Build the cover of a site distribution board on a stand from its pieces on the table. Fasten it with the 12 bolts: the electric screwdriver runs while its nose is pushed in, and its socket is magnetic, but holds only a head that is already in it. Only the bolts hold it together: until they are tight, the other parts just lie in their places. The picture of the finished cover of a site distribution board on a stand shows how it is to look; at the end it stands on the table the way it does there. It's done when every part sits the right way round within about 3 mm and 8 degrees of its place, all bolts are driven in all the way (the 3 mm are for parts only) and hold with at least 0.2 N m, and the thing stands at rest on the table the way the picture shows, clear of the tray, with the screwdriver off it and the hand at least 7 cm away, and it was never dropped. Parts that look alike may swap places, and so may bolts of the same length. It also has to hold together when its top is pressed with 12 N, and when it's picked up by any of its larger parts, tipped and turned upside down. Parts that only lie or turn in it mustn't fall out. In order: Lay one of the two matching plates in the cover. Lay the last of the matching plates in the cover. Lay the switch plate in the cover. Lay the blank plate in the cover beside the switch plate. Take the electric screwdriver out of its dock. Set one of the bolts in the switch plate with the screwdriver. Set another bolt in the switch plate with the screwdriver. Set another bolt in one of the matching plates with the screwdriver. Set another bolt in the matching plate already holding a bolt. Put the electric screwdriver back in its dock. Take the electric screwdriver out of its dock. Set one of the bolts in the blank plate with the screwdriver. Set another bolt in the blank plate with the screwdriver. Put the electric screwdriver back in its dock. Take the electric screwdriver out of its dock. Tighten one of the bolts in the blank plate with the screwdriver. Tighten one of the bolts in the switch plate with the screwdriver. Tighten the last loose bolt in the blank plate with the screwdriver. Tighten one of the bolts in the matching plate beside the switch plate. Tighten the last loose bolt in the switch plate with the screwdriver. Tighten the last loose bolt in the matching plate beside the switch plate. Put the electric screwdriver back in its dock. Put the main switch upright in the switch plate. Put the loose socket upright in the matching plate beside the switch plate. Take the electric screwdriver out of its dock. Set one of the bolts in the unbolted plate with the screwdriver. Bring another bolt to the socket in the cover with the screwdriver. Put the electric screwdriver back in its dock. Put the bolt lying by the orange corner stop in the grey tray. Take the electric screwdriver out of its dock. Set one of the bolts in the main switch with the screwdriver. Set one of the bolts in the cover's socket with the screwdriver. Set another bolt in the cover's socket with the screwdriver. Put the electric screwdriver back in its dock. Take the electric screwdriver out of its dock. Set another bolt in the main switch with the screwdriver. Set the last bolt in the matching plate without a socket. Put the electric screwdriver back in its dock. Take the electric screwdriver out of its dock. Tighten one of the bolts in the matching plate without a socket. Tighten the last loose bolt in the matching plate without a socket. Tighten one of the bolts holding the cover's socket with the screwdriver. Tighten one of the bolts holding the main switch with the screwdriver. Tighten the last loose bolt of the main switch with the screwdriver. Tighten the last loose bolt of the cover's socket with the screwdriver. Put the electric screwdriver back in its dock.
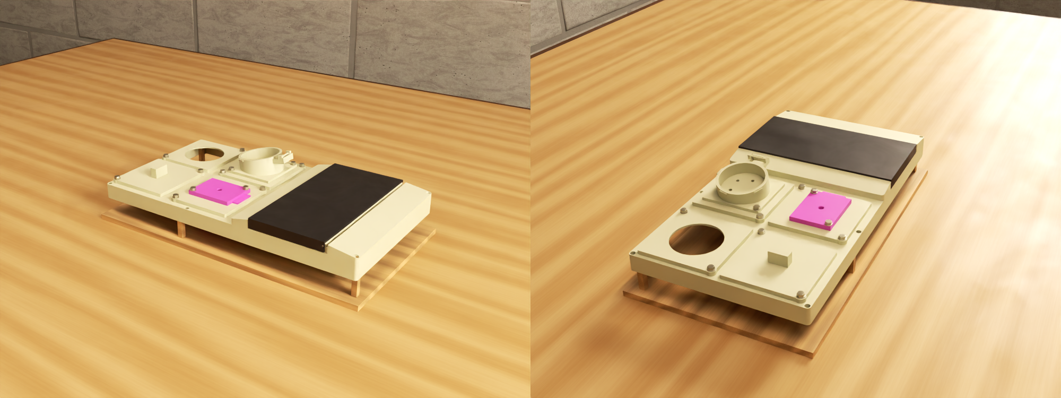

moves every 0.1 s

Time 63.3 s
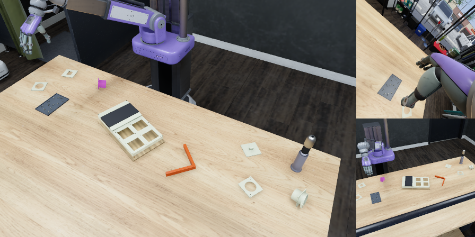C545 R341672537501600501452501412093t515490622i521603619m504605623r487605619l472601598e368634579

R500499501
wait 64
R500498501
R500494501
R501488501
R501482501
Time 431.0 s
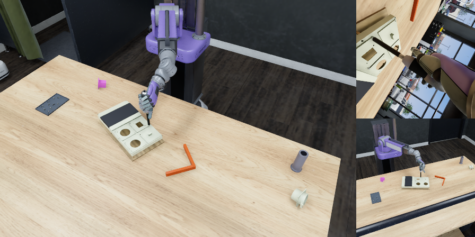C545 R453710477410535473533512406000t565596579i521542586m505534580r489533577l472538572e488687541

R485503507496500487500
R483504507495500485500
R483506508494500484500
R484507507495500485500
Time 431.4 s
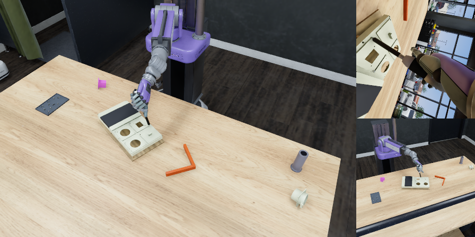C545 R446713479420551470534498406000t565596579i521542586m505534580r489533577l472538572e478686545

R486507506496500487500
R489505504497500491500
R494502503498499495500
R498499501
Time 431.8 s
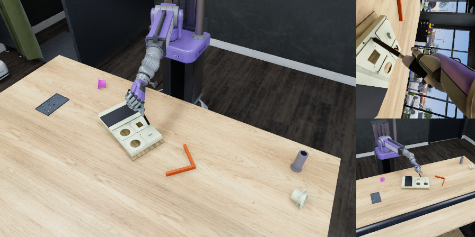C545 R443716480426559467533490406000t565596579i521542586m505534580r489533577l472538572e472687548

R500497501500500500500
R500496501
hold
R500497501
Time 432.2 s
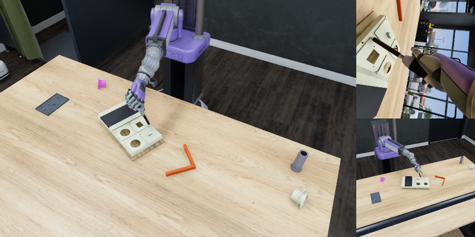C545 R443715480426559468533490406000t566595579i521542586m505534580r489533577l472538572e472686548

hold
hold
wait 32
R499497502
R499495502
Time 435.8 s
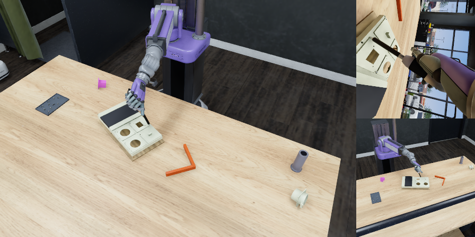C545 R443714480426558468533490406000t566595579i521542586m505534580r489533577l472538572e472686548

R499491501501500501500
R500488500502500503500
R503485500502500507500
R506483500503500510500
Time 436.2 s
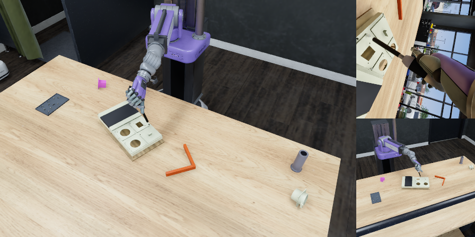C545 R444709480421553469534495406000t566595579i521542586m505534580r489533577l472538572e473683547

R509482499504500512500
R511483498505500514500
R507485499506500514500
R500487500507500512500
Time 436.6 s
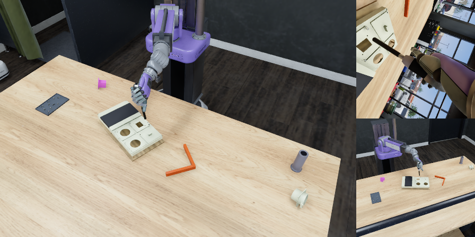C545 R447703479412539472534510406000t566595579i521542586m505534580r489533577l472538572e480679544

R488490503508500508500
R478494505509500505500
R466498508510499501500
R457501510511499498500
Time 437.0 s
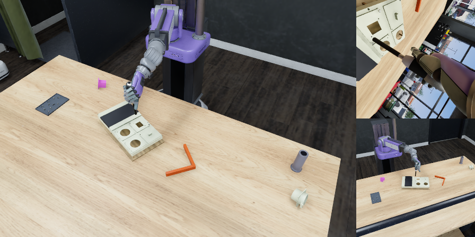C545 R436701482410537477534525409000t566595579i521542586m505534580r489533577l472538572e475676543

R451503513510498496500
R450504515509497495500
R450504517507497494500
R451504518506497494500
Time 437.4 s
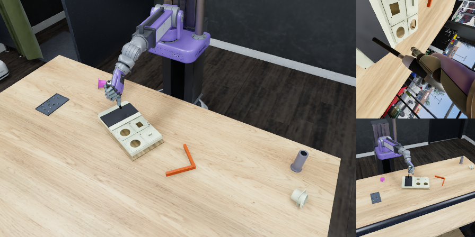C545 R415704488414546478540533414000t566595579i521542586m505534580r489533577l472538572e456672544

R451504520504496495500
R452503522502495495500
R452503523501496496500
R452504523499496497500
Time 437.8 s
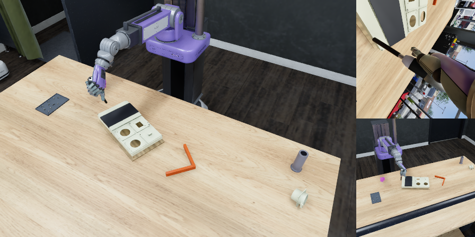C545 R395706496419552473548533418000t566595579i521542586m505534580r489533577l472538572e435672552

R452504524498496498500
R453502525497496498500
R453501526495497500500
R454501526494498501500
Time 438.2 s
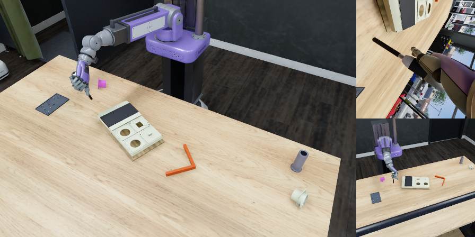C545 R375708506421551465553527419000t566595579i521542586m505534580r489533577l472538572e416674562

R455503527494499502500
R456504528493499503500
R458505530493500504500
R460505532493500504500
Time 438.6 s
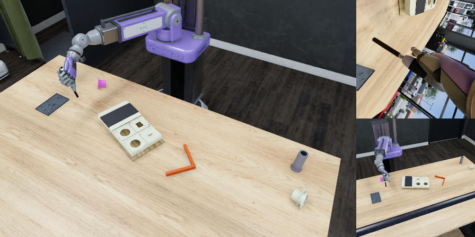C545 R356710518420543459553520417000t566595579i521542586m505534580r489533577l472538572e401680575

R461505533493501505500
R462506532493502505500
R466508528494502505500
R471510524496502504500
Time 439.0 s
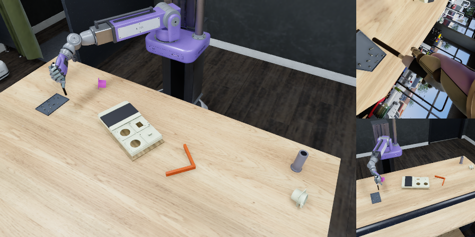C545 R340713530416533457550515415000t566595579i521542586m505534580r489533577l472538572e390687587

R478511518497501502500
R485510512
R492507506
R498505502
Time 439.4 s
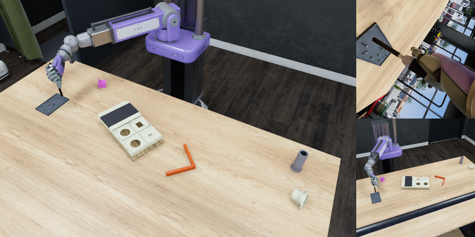C545 R334717534415531456549514414000t566595579i521542586m505534580r489533577l472538572e384693592

R500502501
hold
hold
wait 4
R500499501500500500500
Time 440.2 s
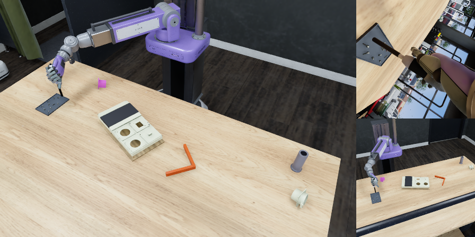C545 R334717534415531457549514414000t566595579i521542586m505534580r489533577l472538572e384693592

hold
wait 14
R500499500
R497499500
R492500501
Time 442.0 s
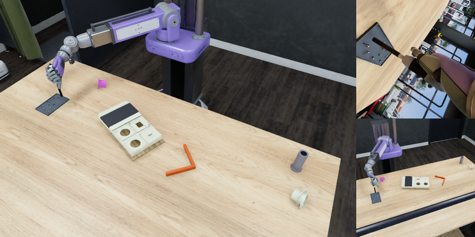C545 R333718534415531457549514414000t566595579i521542586m505534580r489533577l472538572e384694592

R488501501
R488502500
R491501500
R494500501
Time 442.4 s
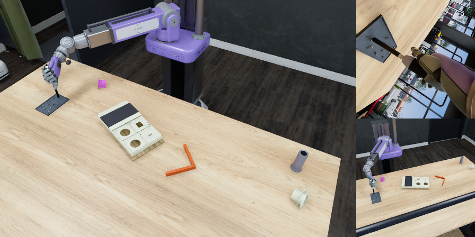C545 R329719534415531457549514414000t566595579i521542586m505534580r489533577l472538572e379694591

R497501501
hold
R501501500
R501501500
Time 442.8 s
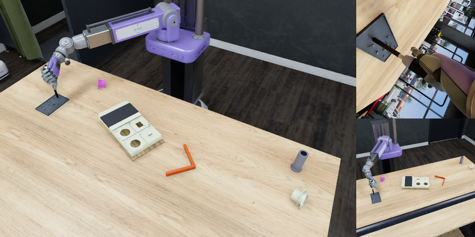C545 R328719534415531457549514414000t566595579i521542586m505534580r489533577l472538572e378695591

hold
R500500501
hold
hold
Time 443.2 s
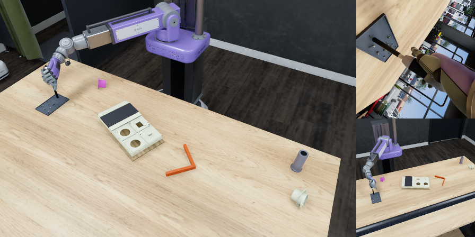C545 R328720534415531457549514414000t566595579i521542586m505534580r489533577l472538572e378696591

hold
hold
hold
hold
R501499500
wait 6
R500500501
hold
hold
hold
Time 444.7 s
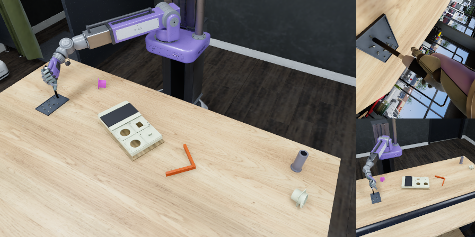C545 R328720534415531457549514414000t565595579i521542586m505534580r489533577l472538572e378696591

hold
hold
R501499501500502500500
R501499502500509500500
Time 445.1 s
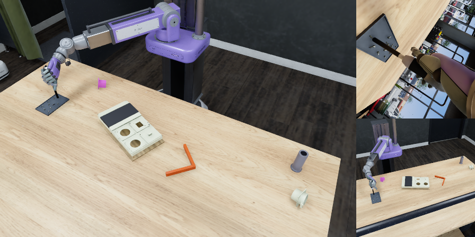C545 R327720535414531459547514413000t565595579i521542586m505534580r489533577l472538572e378696591

R502500503500515500500
R503500504500518500500
R503500505500518500500
R503499505500518500500
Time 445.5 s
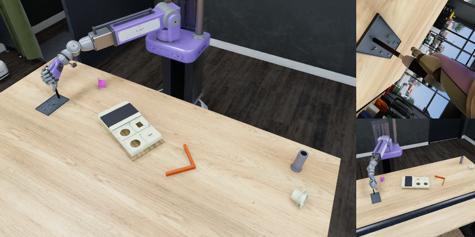C545 R328721537407532482524515404000t565595579i521542586m505534580r489533577l472538572e387696587

R504499505500518500500
R504499505500518501500
R505499504500517501500
R506500504500517500500
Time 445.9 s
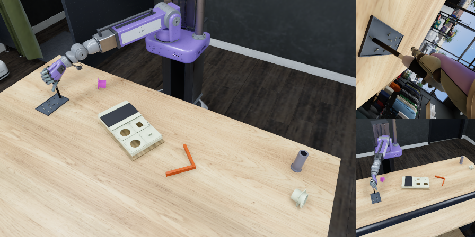C545 R329720540405532506499515401000t565595579i521542586m505534580r489533577l472538572e395695580

R506500505500518500500
R505500505500518501500
R504499506500519501500
R504499506500519501500
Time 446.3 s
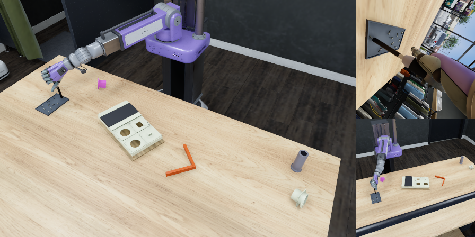C545 R331720543410532530473516405000t565595579i521542586m505534580r489533577l472538572e400695573

R505499505500519501500
R507499505500519501500
R507499505500519500500
R508500505501519500500
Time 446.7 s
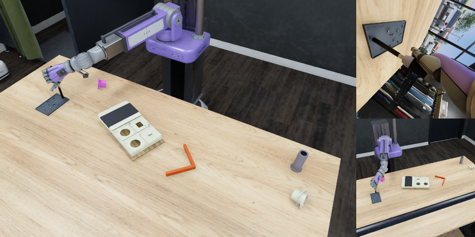C545 R334720546421531553449515415000t565595579i521542586m505534580r489533577l472538572e404695563

R508500505501519500500
R508499505500519500500
R508499504500518500500
R507499503501512500500
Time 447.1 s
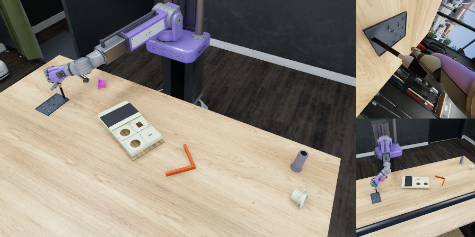C545 R338720548437531571430516431000t565595579i521542586m505534580r489533577l472537572e404695553

R507499503
R506499502
R505499502
R504499501500500500500
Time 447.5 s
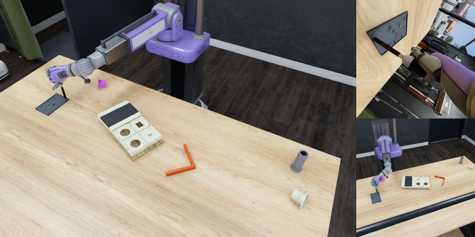C545 R340720549438530573428516432000t565596579i521542586m505534580r489533577l472537572e406695552

R504500501
R503499500
R502498500
R501497500
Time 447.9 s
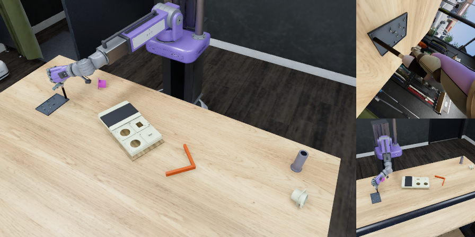C545 R341720548438530573428515432000t565596579i521542586m505534580r489533577l472537572e407696551

R501496501
R501495501
R500494501
R497496502499499498500
